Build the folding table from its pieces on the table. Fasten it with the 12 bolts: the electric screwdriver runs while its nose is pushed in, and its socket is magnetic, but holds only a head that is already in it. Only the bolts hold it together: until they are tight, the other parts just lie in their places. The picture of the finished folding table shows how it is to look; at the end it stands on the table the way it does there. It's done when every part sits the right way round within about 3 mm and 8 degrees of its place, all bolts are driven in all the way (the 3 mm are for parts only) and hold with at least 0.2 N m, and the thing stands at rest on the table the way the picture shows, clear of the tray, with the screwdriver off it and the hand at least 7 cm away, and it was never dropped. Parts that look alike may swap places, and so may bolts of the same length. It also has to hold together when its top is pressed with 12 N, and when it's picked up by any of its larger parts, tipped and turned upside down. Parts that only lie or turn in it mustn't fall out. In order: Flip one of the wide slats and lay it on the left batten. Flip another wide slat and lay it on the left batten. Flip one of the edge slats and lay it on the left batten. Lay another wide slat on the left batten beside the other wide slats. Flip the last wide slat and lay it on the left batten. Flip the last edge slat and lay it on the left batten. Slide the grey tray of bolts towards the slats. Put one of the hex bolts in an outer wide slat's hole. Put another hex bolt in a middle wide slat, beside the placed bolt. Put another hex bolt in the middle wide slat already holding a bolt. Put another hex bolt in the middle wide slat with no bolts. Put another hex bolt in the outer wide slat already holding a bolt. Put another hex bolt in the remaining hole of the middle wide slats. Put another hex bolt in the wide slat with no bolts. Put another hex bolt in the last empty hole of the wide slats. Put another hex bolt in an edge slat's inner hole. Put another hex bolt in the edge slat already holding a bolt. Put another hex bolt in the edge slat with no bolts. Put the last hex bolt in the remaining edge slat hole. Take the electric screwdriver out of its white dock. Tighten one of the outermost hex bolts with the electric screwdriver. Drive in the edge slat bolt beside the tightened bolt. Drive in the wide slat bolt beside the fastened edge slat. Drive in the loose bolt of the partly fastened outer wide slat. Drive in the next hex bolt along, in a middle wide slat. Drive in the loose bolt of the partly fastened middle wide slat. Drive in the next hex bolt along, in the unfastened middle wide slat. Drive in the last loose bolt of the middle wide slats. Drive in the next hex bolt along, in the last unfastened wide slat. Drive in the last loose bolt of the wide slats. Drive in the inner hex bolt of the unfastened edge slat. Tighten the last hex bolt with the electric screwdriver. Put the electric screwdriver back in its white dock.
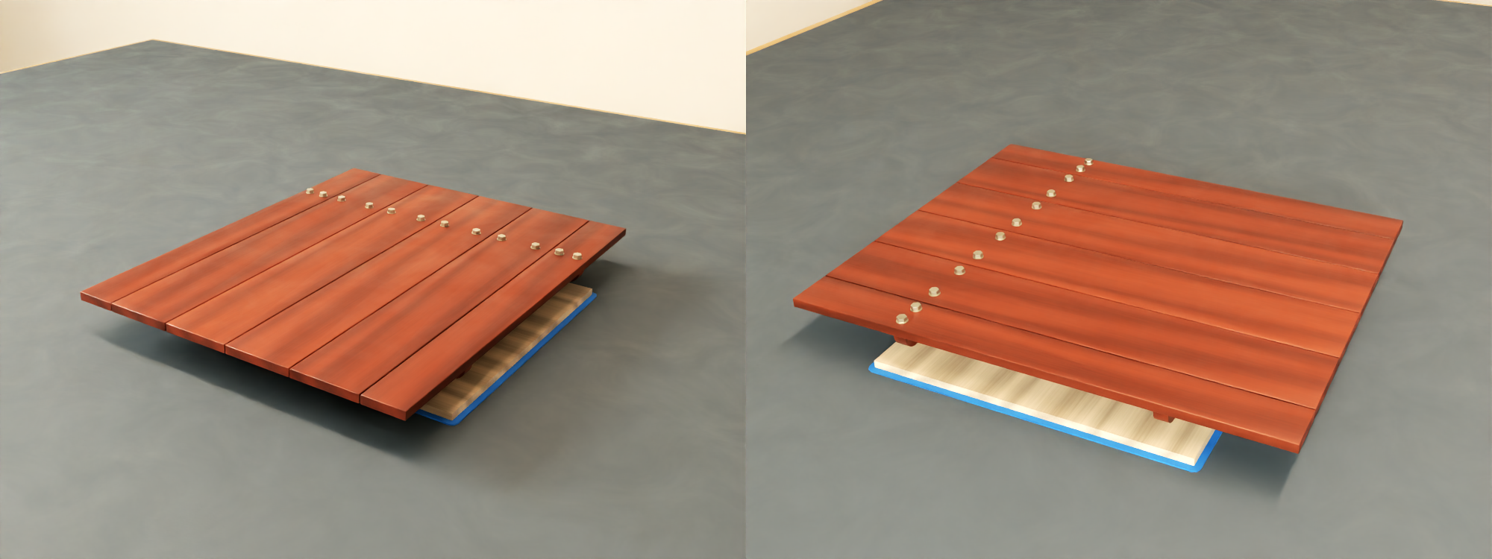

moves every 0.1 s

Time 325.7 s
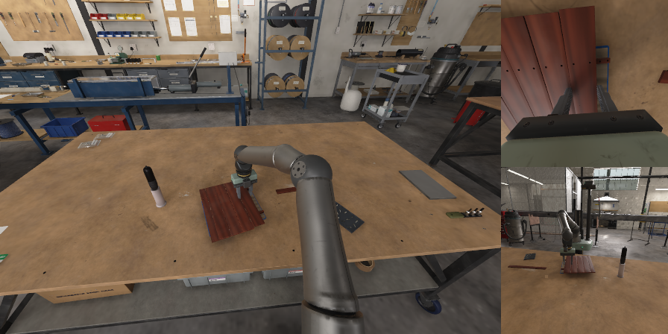C536 R493660415502600498595499532047e538574343

Re502504502
R499501500500499499500
R500501500500500499514
R500501500500500500511
hold
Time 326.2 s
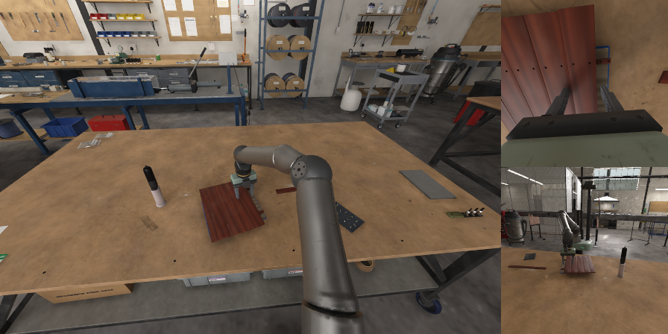C536 R492660415503600498595498532059e538574343

hold
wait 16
R500500500
R500493500
R500483500
R498473506
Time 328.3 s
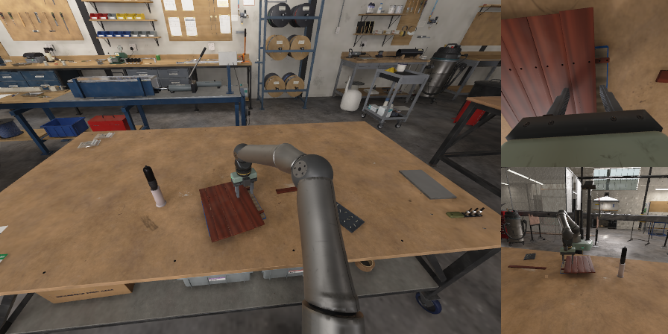C536 R492658415502600498595498533058e538573342

R496468515
R494474518
R493486516
R496495511
hold
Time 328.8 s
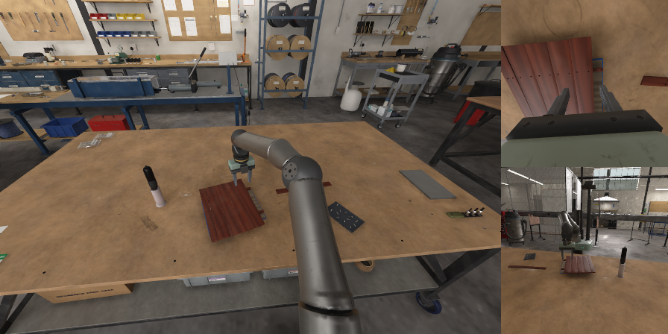C536 R490646422502600498595498533058e532576344

hold
hold
hold
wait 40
R499500501500500500493
R496503509503500501500
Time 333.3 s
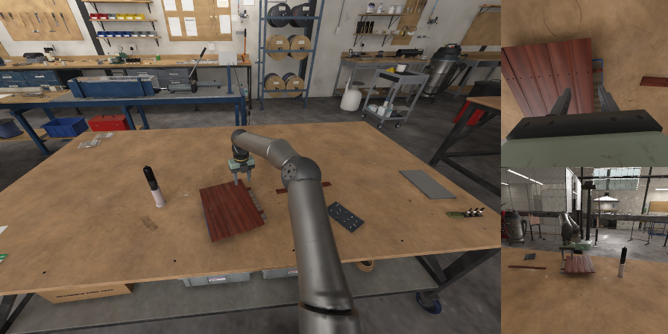C536 R490646423502600499595498533051e532576344

R492508518506500503493
R490510526510500504500
R489511532512500505493
R487510534513500505500
R486511535514500505493
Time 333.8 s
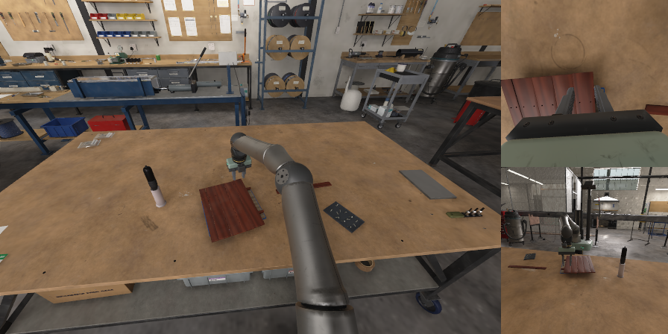C536 R484651438494598519595499532031e529583347

R486513532513500505500
R489517529511500505493e498519507
R493518518508500503500
R497517506504500501493
R499512501
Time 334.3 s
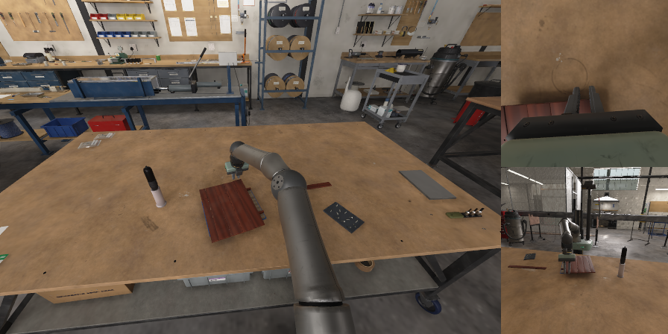C536 R480660447489594532595500533017e527591350

R500506500500500500493
R500502500
R500500500500500501497
hold
R500500500500500500497
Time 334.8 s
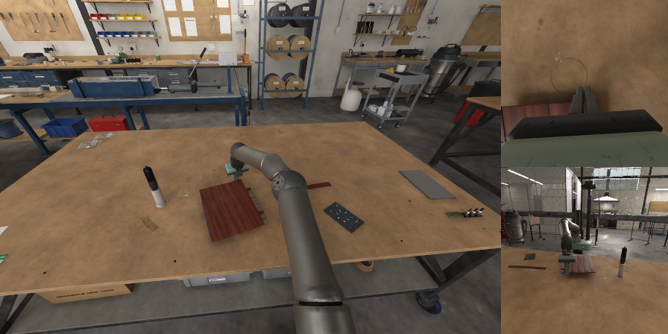C536 R480661447488594532595501533000e527592350

hold
hold
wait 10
R501500500
R501500498
R501500497
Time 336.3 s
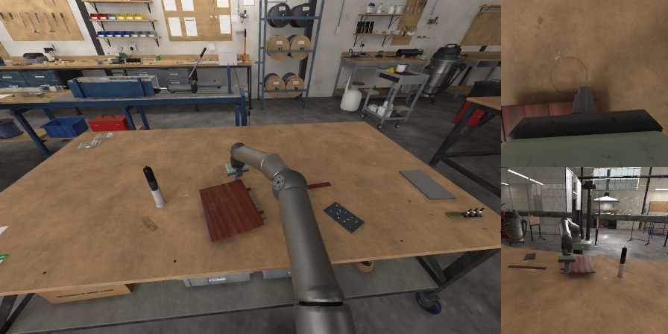C536 R480661447489594532595500533000e528591350

R502500497
hold
R501500498
R500500498
R500500498
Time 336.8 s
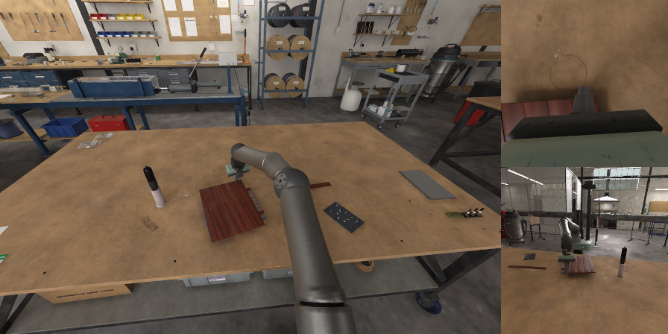C536 R481661446489594532595500533000e529589349

hold
R500501499
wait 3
R500500501
R500498502
R499493502
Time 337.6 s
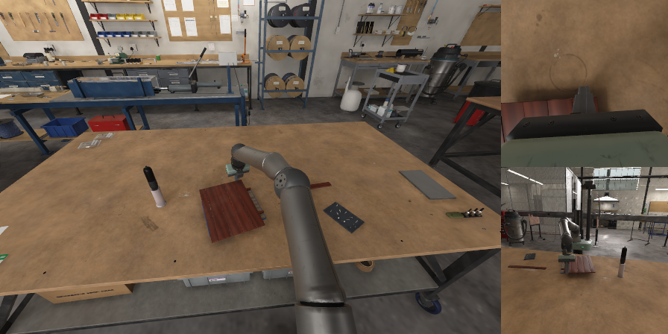C536 R481661446489594532595500533000e529589349

R499486502
R500481501
R500480501
R500483500
R500490499
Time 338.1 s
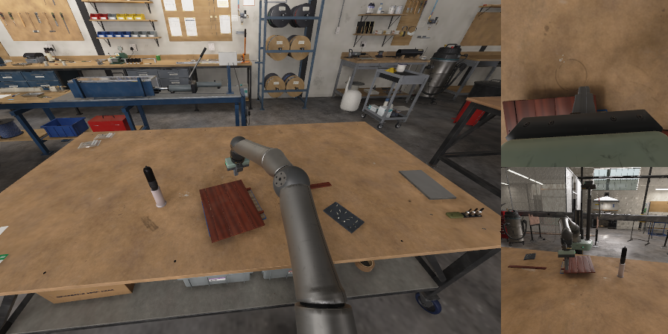C536 R480653446489594532595500533000e528586348

R501496499
hold
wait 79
R500499500
R501492500
R503482501501500500540
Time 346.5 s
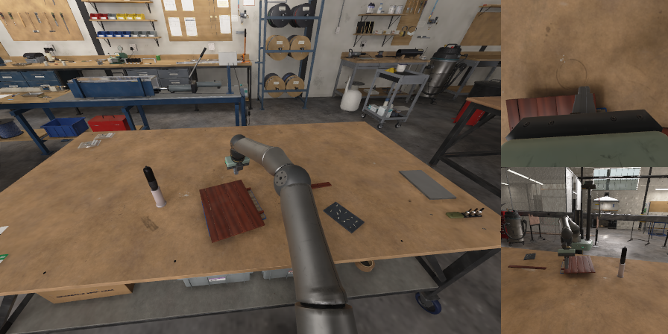C536 R481650446489594532595500533000e528585348

R517479501502501500540
R534483500502502501540e528482492
R545489500503503502540
R547495499504502502540
R548498499504502501520
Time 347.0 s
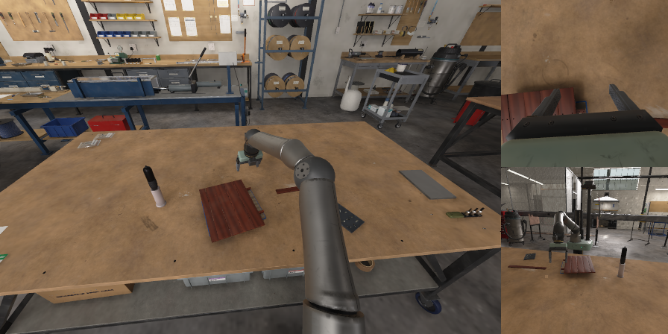C536 R499642446488592537596501530098e542575343

R551501499504503501500
R550501498504503501500e535491488
R549501498503502501500
R548500499503502502500
R548500499504503502500
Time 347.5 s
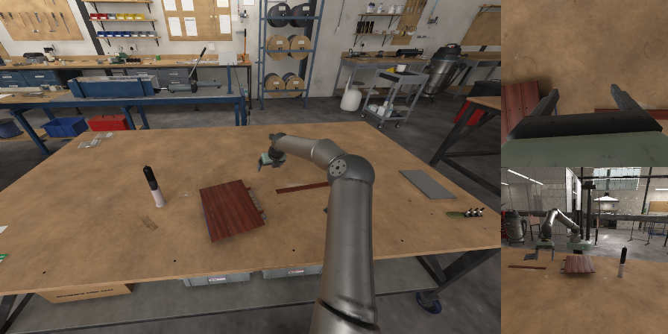C536 R524642445488589544597500525100e560570337

R550501499504503501500
R551502500504502501500
R552502500504502501500
R550502500504503501500
R546508500504503501500
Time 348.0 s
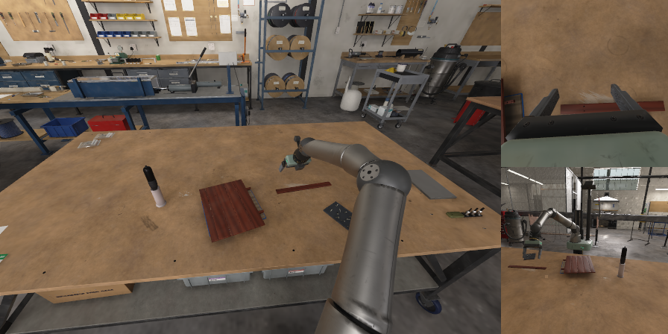C536 R554643444488585552598501520100e575570330

R542518499503502501500e526514493
R532527499503501501500
R522532499502501500500
R512532499501501500500
R507531500
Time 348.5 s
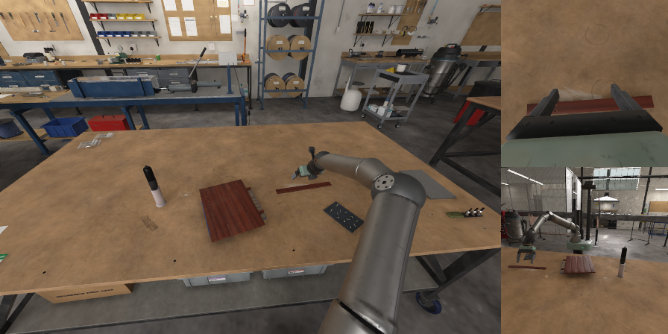C536 R569655444489582556598501518100e585578329

R503527500
R500522501
R499515500
R500508500
hold
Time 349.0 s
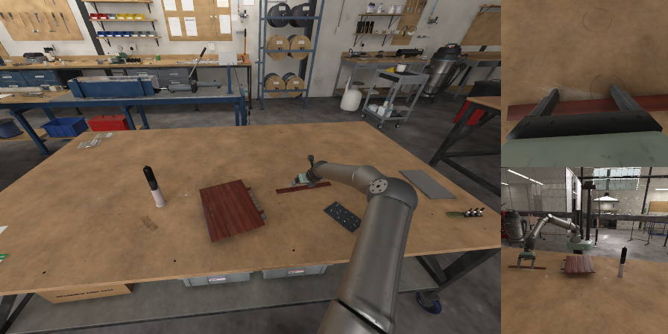C536 R570667444489582556598501518100e585583332

hold
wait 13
R501500499
R501500495
R502500490
R503500487500498500500
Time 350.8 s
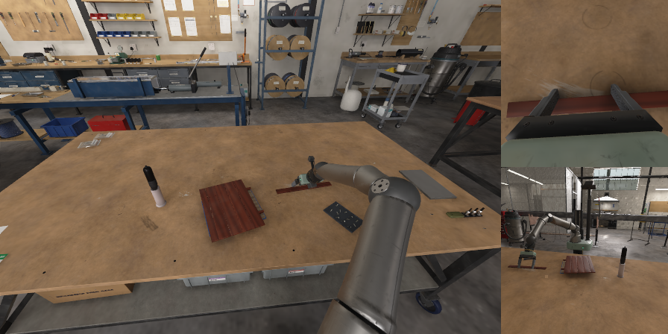C536 R571667442489582556598501518100e586581330

R503500483500495500500
R504501479500492500500
R506501475500489500500
R507503473500488500500e530507476
R508503472500489500500
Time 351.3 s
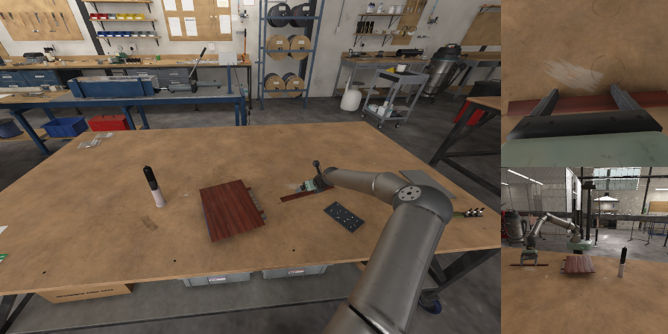C536 R574667430480582554595501532100e597581321

R508501475500490500500
R508501479500491500500
R506501485500493500500
R505501489499495499500
R503501495499497499500
